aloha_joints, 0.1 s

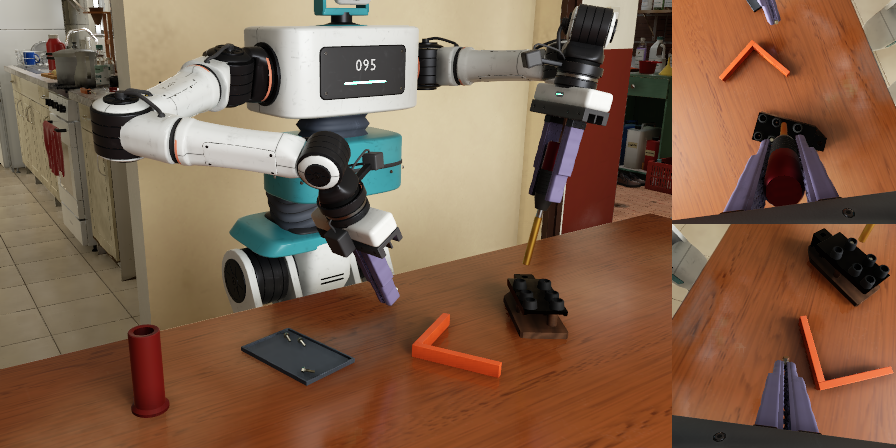R joints 73 58 -83 100 -75 69 -60, 445 -182 79, -6 49 -87, 99 11 0, 3. L joints 92 24 -76 76 -82 96 129, 523 77 219, -5 -21 -98, -97 26 0, 32. Torso joints 321. Base. Camera 1189 -802 480, -78 55 -29, 58 82 0
[1.599, 0.416, -1.333, 1.324, -1.434, 1.683, 2.246, 0.25, 1.282, 1.010, -1.449, 1.749, -1.303, 1.199, -1.047, 0.02, 0.321, 0.000, 0.000, 0.000]

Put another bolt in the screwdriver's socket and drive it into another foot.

[1.499, 0.516, -1.241, 1.344, -1.328, 1.599, 2.165, 0.17, 1.215, 0.989, -1.415, 1.774, -1.277, 1.020, -0.924, 0.00, 0.321, 0.000, 0.000, 0.000]
